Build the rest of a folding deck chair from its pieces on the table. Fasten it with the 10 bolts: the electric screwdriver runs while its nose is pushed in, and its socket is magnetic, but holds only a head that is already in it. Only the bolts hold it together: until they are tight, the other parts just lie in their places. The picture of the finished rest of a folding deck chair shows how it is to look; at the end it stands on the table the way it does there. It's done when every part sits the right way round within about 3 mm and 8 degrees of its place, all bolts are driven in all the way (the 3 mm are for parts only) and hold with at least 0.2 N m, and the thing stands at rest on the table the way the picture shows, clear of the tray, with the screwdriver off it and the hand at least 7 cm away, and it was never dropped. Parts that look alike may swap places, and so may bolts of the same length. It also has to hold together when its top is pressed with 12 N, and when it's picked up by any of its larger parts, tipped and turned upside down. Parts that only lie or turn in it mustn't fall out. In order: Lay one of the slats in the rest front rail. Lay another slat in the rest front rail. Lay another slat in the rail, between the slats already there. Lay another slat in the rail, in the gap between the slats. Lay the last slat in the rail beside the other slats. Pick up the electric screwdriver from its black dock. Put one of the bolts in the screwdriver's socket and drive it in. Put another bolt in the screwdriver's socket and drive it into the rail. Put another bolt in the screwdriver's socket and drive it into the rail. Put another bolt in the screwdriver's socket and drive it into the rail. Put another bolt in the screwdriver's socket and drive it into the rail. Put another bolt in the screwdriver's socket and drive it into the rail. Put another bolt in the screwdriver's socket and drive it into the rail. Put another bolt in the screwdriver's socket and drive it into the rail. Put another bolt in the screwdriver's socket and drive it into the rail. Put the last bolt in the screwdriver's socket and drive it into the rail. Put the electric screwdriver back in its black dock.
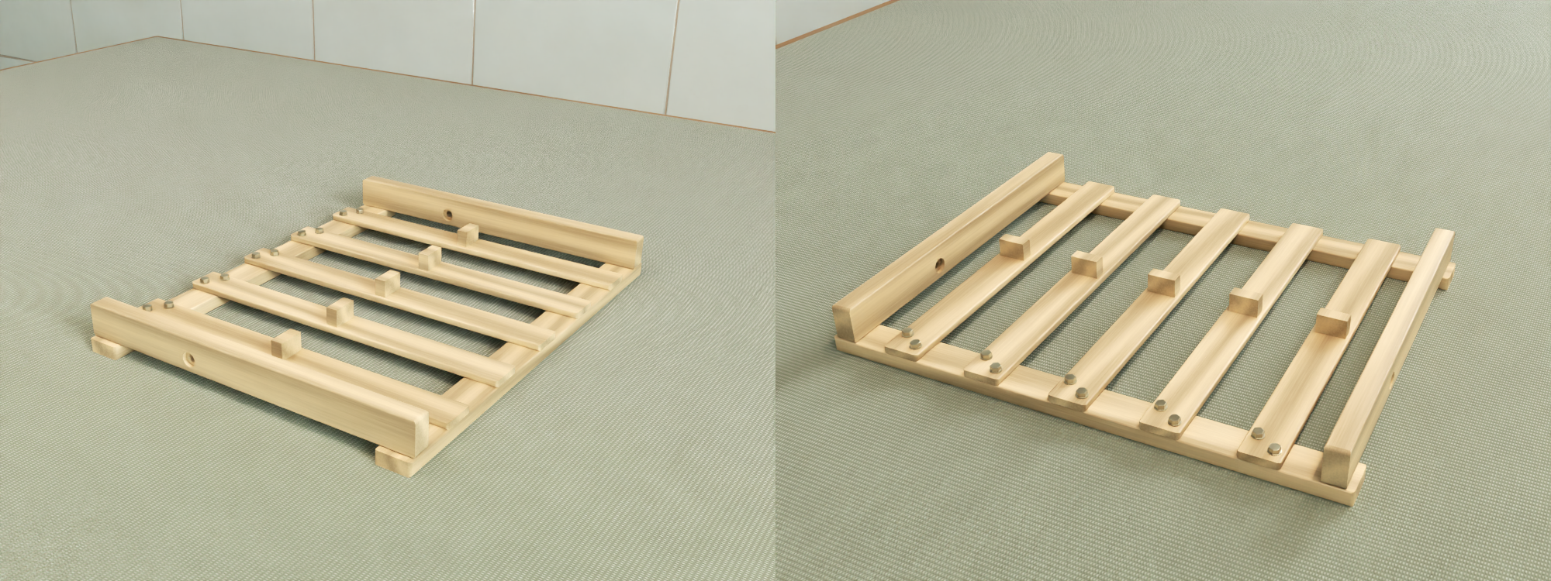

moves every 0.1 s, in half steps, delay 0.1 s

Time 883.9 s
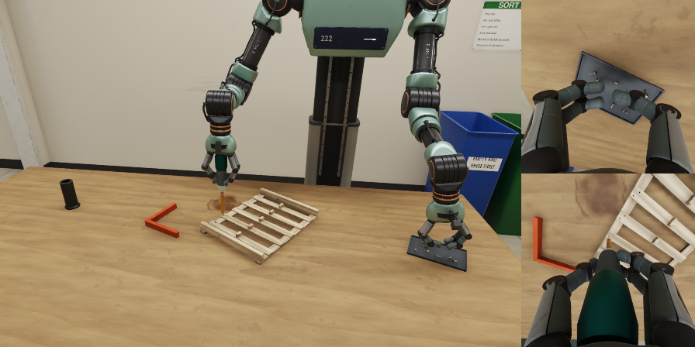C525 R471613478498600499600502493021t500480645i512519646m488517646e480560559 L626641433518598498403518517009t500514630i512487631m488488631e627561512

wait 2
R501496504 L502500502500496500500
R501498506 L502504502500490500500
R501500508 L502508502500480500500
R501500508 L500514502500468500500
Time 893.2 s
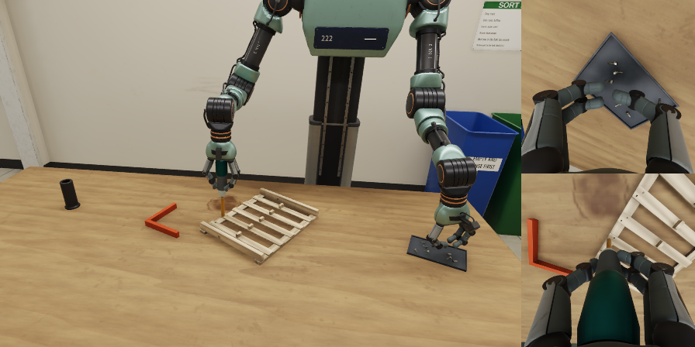C525 R471618479497600499600503493021t500480645i512520646m488516645e481561559 L633643438518598504403518483009t500514630i512487631m488488631e630561511

hold
hold
Ri500481493
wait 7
L500500502500504502500
L502502502501512504500
L504502501501522506500
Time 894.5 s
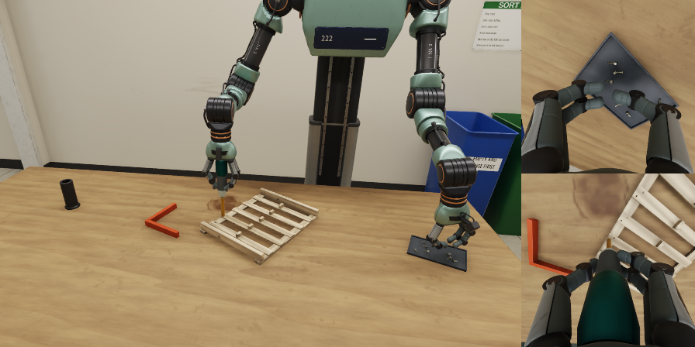C525 R471618479497600499600503493021t500480645i512520646m488516645e481561559 L633643438517598504403518483009t500514630i512487631m488488631e631561512

L504504501501530508500
L504506501502536510500
L507508503502540512500
L508506501502540512500
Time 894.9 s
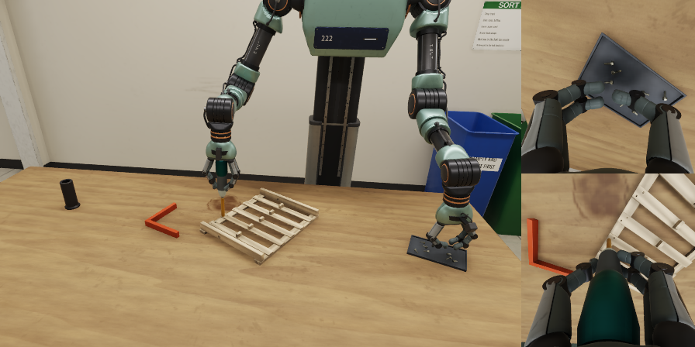C525 R471618479497600499600503493021t500480645i512520646m488516645e481561559 L634644438514599503401514499009t500514630i512487631m488488631e633562513

L506506501502538512500
L506506501502538512500
L507506503502538512500
L504508501502534510500
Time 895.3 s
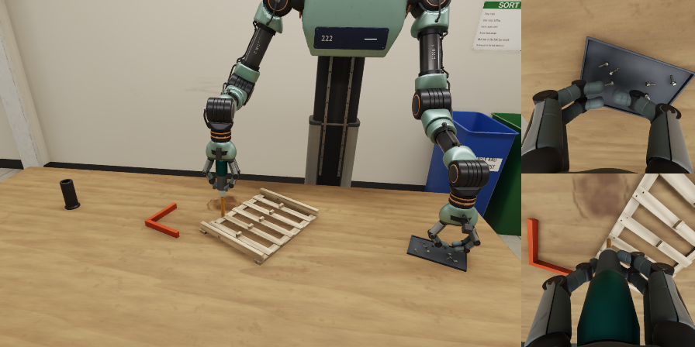C525 R471618479497600499600503493021t500480645i512520646m488516645e481561559 L635646438506600501404505527009t500514630i512487631m488488631e637562513

L502512502501524506500
L502512500501512504500
L500510502
L500504500
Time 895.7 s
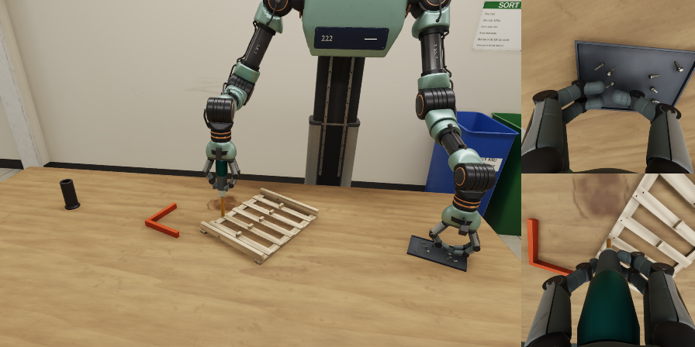C525 R471618479497600499600503493021t500480645i512520646m488516645e481561559 L636648438501600502412500547009t500514630i512487631m488488631e639561512

R501510506
hold
hold
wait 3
L498502500
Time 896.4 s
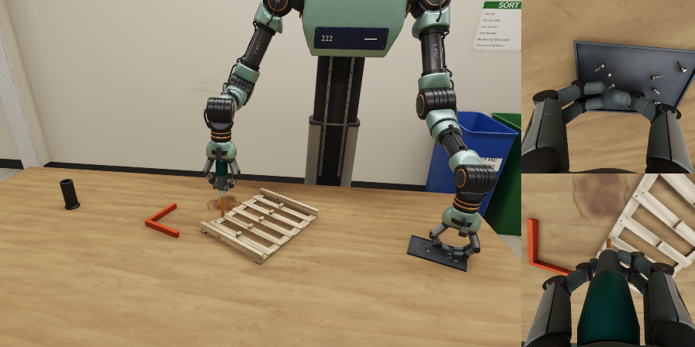C525 R471618480497600499600503493021t500480645i512520646m488516645e481561560 L636649438500600502412499547009t500514630i512487631m488488631e639561512

L498504500
L498504500
L500502502
L500502502
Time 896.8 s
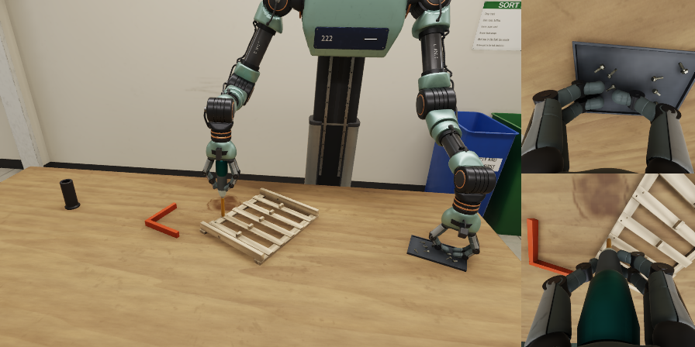C525 R471618480497600499600503493021t500480645i512520646m488516645e481561560 L636650438500600502412499547009t500514630i512487631m488488631e639561511

L500504502t500495500i500505500m500505500
hold
Li500505500m500505500
Lt500496500i500505500m500505500
hold
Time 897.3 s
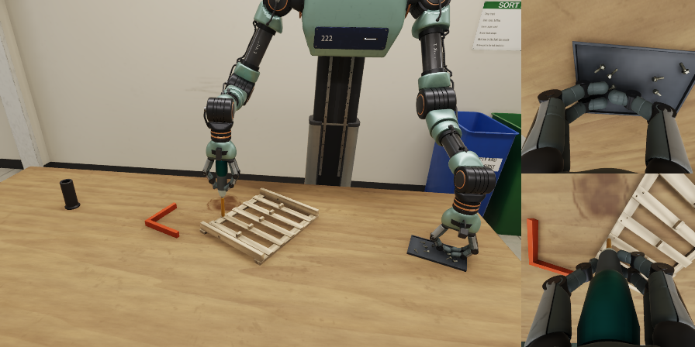C525 R471618480497600498600503493021t500480645i512520646m488516645e481561560 L636650437500600502412499547000t500509629i512493630m488493630e639561511

Lt500501500i500500501m500500501
Lt500499499i500501499m500501499
Lt500497498i500503499m500503499
L498504502t500496498i500504499m500504499
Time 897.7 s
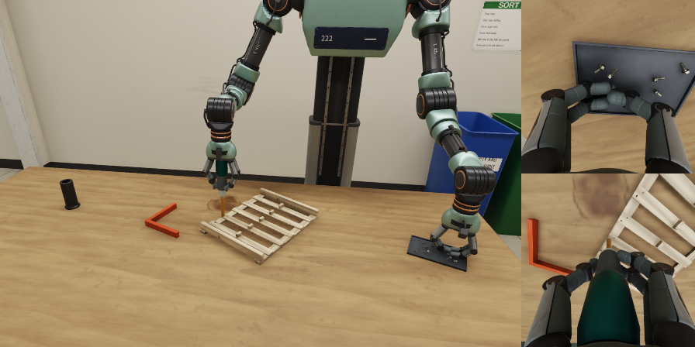C525 R471618480497600498600503493021t500480645i512520646m488516645e481561560 L636651437500600502412499547000t500507628i512495630m488495630e639561511

Li500503499m500502499
Rt500522490 L498502502t500499499i500501500m500501500
hold
hold
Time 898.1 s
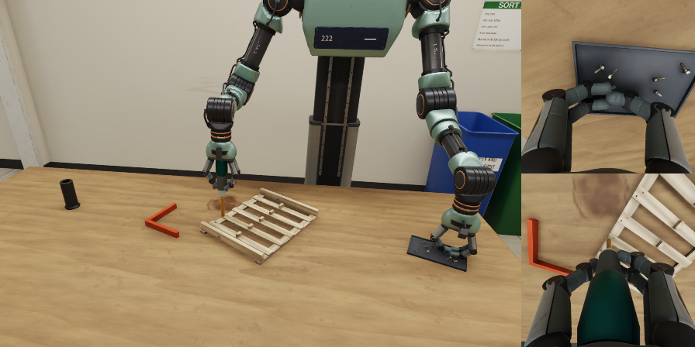C525 R471618480497600498600503493021t500480645i512520646m488516645e481561560 L636651437500600502412499547000t500506628i512496629m488497629e639561511

hold
hold
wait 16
L498498502
L498494502
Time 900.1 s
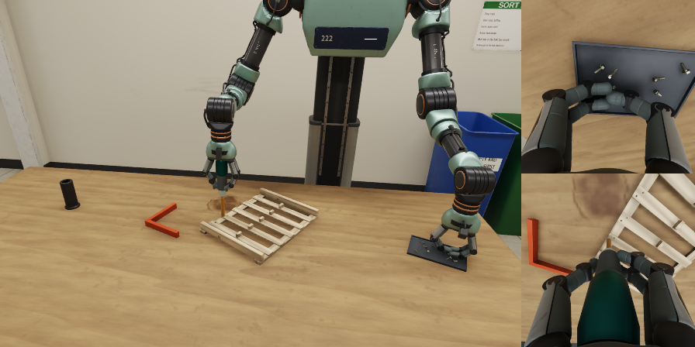C525 R471618480497600498600503493021t500480645i512520646m488516645e481561560 L636651437500600502412499547000t500506628i512496629m488497629e639561511

L500490502
L500484500
L500480502
L498478500
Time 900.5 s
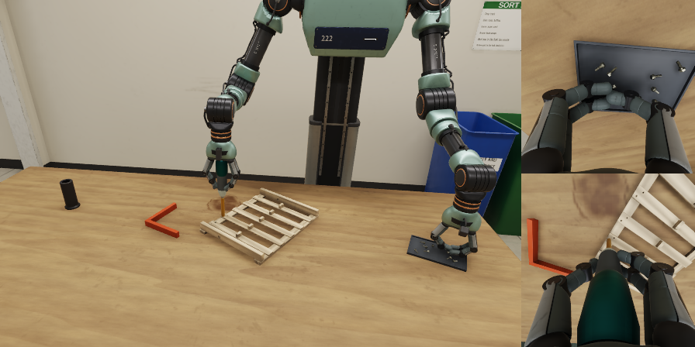C525 R471618480497600499600503493021t500480645i512520646m488516645e481561560 L636649438500600502412499547000t500506628i512496629m488497630e639561512

L490474502501502504500
L478470500501504508500
L456470501501508516500
L433476501502512524500
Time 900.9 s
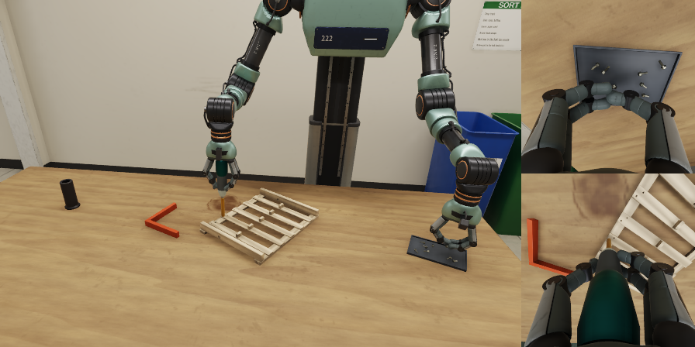C525 R471618480497600499600503493021t500480645i512520646m488516645e481561560 L633643438496600502413496549000t500506628i512496629m488497630e639562514

L417482499503514530500
L409484499501514534500
L409486501501514534500
L409484499500514535500
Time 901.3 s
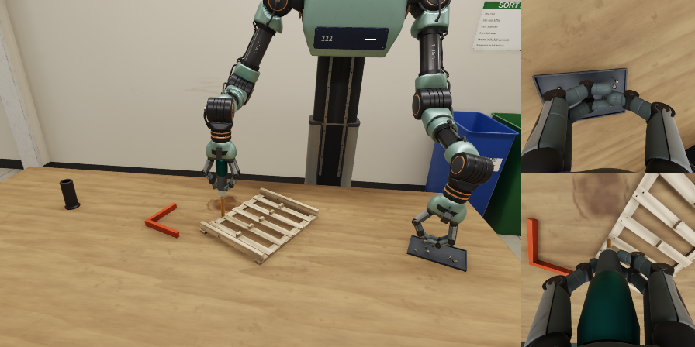C525 R471618480497600499600503493021t500480645i512520646m488516645e481561560 L617640437478597504420479556000t500506628i512496629m488497630e636562513

L409484499500514535500
L407486501498514535500
L407484499498512535500
L409486499498512535500
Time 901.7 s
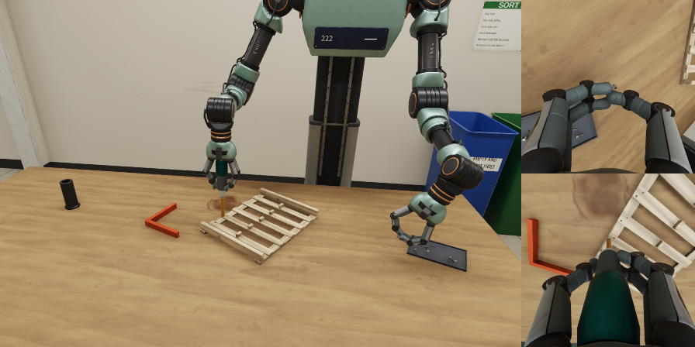C525 R471618480497600499600503493021t500480645i512520646m488516645e481561560 L595637437453588507435460564000t500506628i512497629m488497630e632560510

L411486498495512533500
L417486499495510531500
L431488501496508527500
Rt500522491 L454492501497506519500
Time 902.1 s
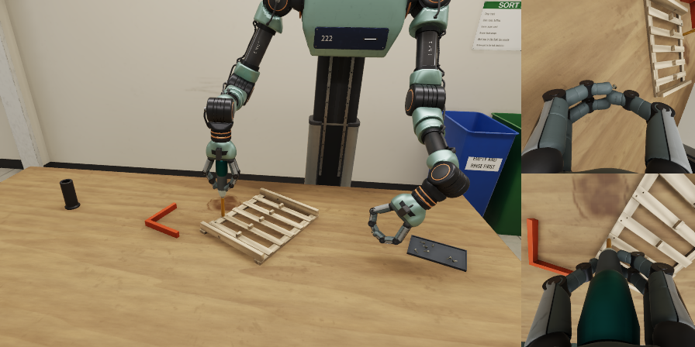C525 R471618480497600499600503493021t500480645i512520646m488516645e481561560 L577634437435575510451448570000t500506628i512497629m488497630e626558505

L478496502
L492496501499500504500t500498500
hold
hold
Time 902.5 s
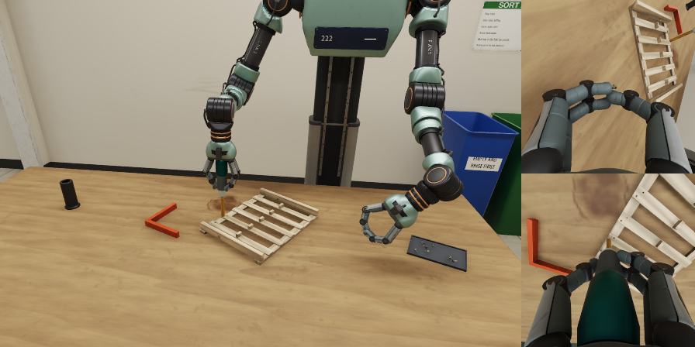C525 R471618480497600499600503493021t500480645i512520646m488516645e481561560 L572633437431571510455446572000t500506628i512497630m488497630e625556503

Lt500498499
Li500502499
hold
Lm500502499
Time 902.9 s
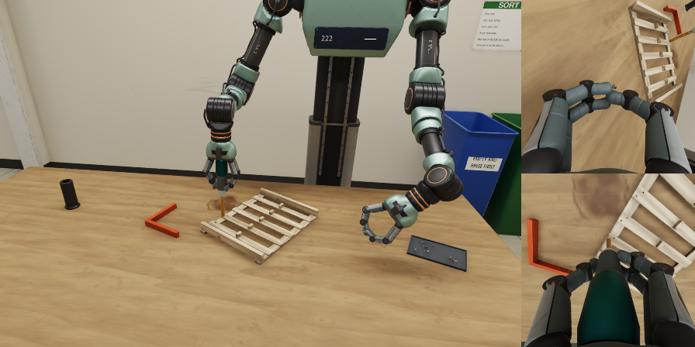C525 R471618480497600499600503493021t500480645i512520646m488516645e481561560 L572633437430571510455446572000t500506629i512496630m488497630e625556503

Lt500497498
Li500503499
Lt500496498m500503499
Li500504498m500503498
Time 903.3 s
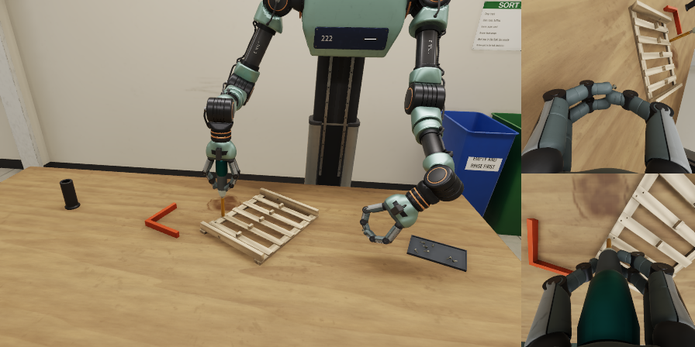C525 R471618480497600499600503493021t500480645i512520646m488516645e481561560 L572633437430571510455446572000t500506628i512497630m488497630e625556503

Lt500495497m500504498
hold
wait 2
Li500505497
Lt500494496m500504498
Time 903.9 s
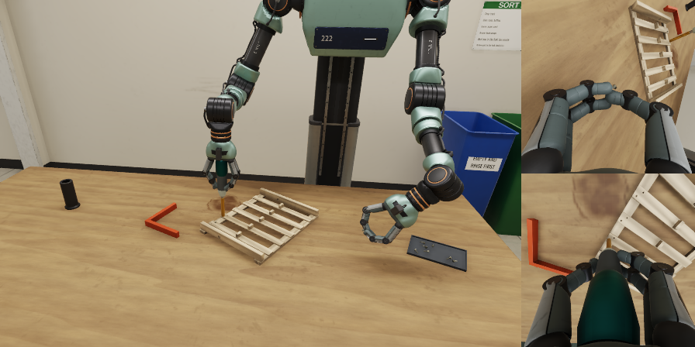C525 R471618480497600499600503493021t500480645i512520646m488516645e481561560 L573633437430571510455446572000t500505629i512497630m488498629e625556503

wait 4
Lt500493495m500505497
Li500506496
Lt500493496i500506497
hold
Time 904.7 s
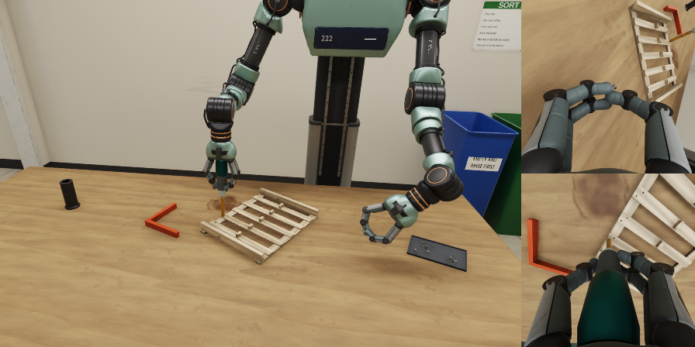C525 R471618480497600499600503493021t500480645i512520646m488516645e481561560 L572633437430571510455446572000t500505629i512497630m488498629e625556503

Lt500494496i500505497m500504498
Lt500495497i500504498m500503499
hold
Lt500496497m500502498
Li500503498m500502498
hold
Lt500495497i500504497m500503498
Lm500504498
Lt500495496
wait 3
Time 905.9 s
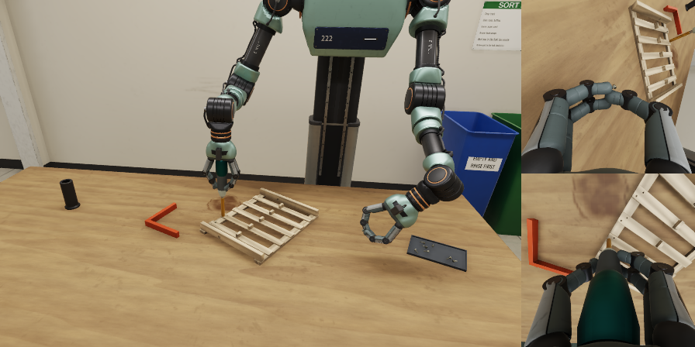C525 R471618479497600499600503493021t500480645i512520646m488516645e481561560 L573633437430571510455446572000t500504629i512496630m488498630e625556503

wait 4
R501512504t500518493i500484494m500488495
Rt500507498i500494499m500495499
Rt500499500i500501500m500501500
Rt500498500i500502500m500502500
Rt500497500i500503500m500503500
Ri500503500m500503500
Rt500498500m500503500
Ri500501500m500503500
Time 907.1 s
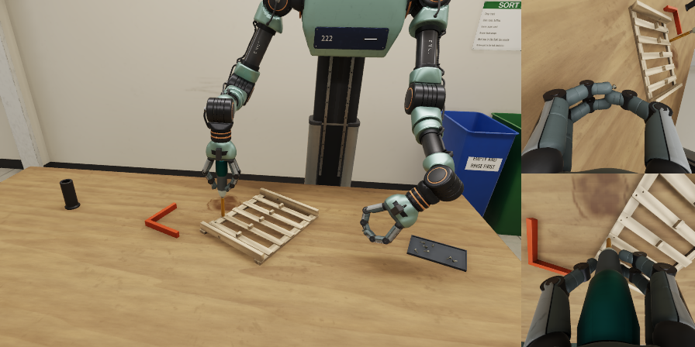C525 R471618479497600498600503493028t500476645i512523646m488520646e481561559 L573633437430571510455446572000t500504629i512496630m488498630e625556503

Rm500503501
R501512508504502499500t500499500m500503501
R501512508506502499500
hold
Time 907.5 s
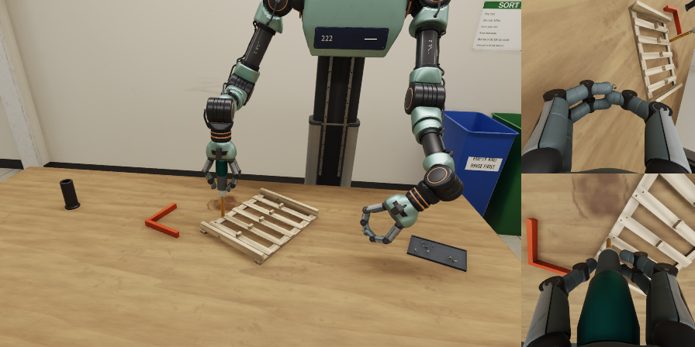C525 R471618479497600499600503492031t500475646i512524646m488523646e482561559 L573633437430571510455446572000t500504629i512496630m488498630e625556503

Rt500504500i500497500m500497500
Rt500505500i500495500m500495500
Rt500505500m500495500
Rt500501500i500495500m500495500
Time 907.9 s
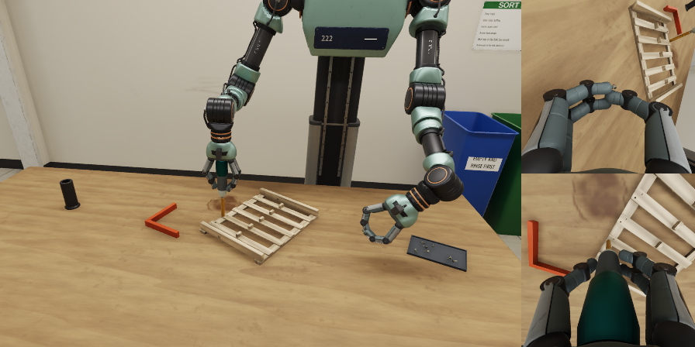C525 R471618480497600501600503492027t500477646i512522647m488521647e482561559 L573633437430571510455446572000t500504629i512496630m488498630e625556503

Ri500500499m500495500
Rt500505498i500497499m500497499
Rt500515495i500491497m500492497
Rt500523491i500484495m500485494
Rt500524489i500482493m500483493
Rt500524489m500483493
R501510506
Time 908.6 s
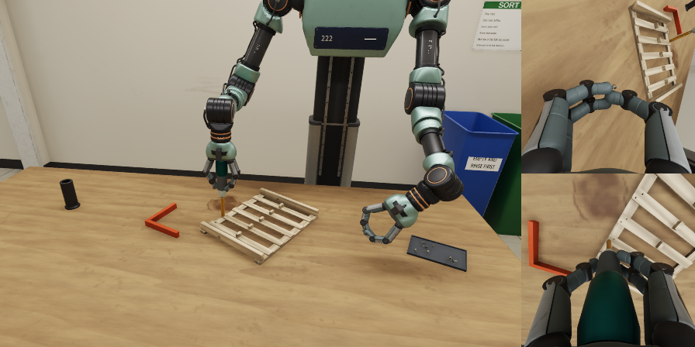C525 R471618480497600500600503492022t500480645i512519646m488518646e482561559 L572633437430571510455446572000t500504629i512496630m488498630e625556503

hold
hold
hold
hold
hold
hold
hold
hold
hold
hold
Rm500483493
hold
hold
hold
hold
hold
hold
Ri500482494
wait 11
R499504506502500498500
R497496507501500494500
R487494508500500486500i500482493
R475498510500500476500
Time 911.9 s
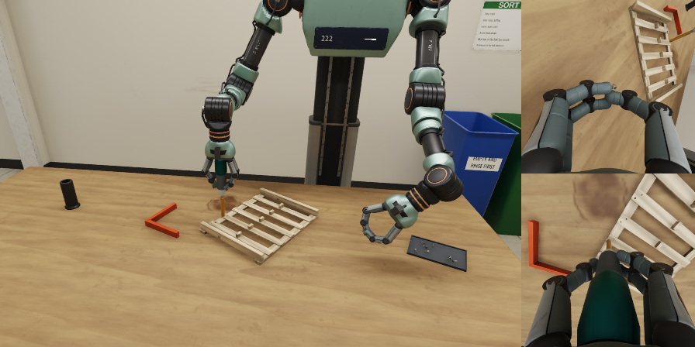C525 R470617480500600500600500492021t500480645i512519646m488517646e480560559 L572633437430571510455446572000t500504629i512496630m488498630e625556503

R465502510499500466500
R461504510498500462500
R459506511498500462500
R459510511498500462500
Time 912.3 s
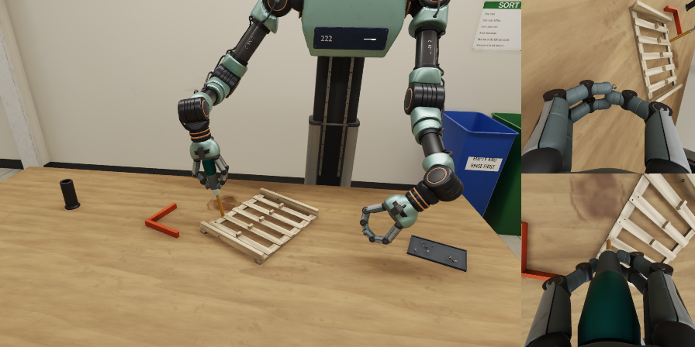C525 R464618481522598498597478493021t500480645i512519646m488517646e468553560 L572633437431571510455446572000t500504629i512496630m488498630e625556503

R463510508498500464500
R469510507499500468500t500523490
R477508508500500474500
R485502507499500482500
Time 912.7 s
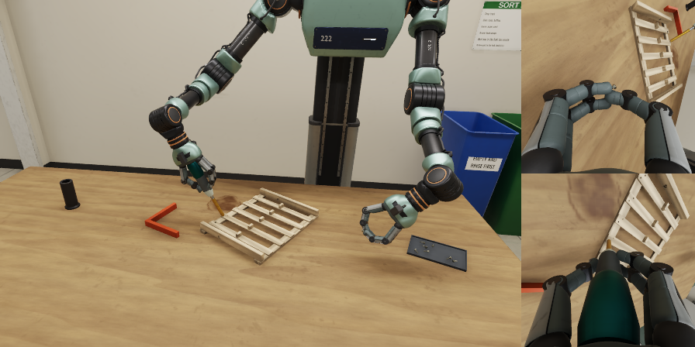C525 R456620481545589496589455493021t500480645i512519646m488517646e462548556 L572633437431571510455446572000t500504629i512496630m488498630e625556503

R493492505500498490500
R499484504501498496500
R502480502
R504480501
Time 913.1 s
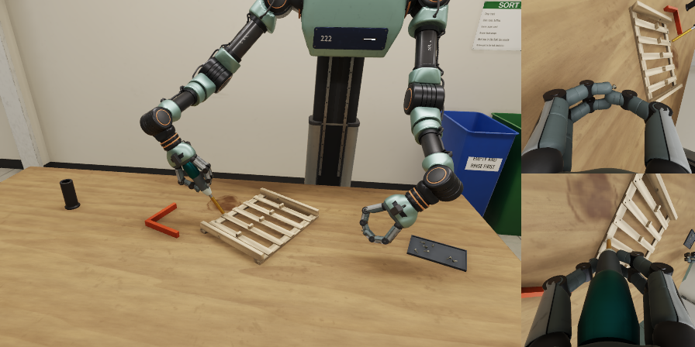C525 R455619482551586496586449494021t500480645i512519646m488517646e461547552 L572633437431571510455446572000t500504629i512496630m488498630e625556503

R517478495500500500500
R532474487500500498500
R555470477497500496500
R574468470497500494500
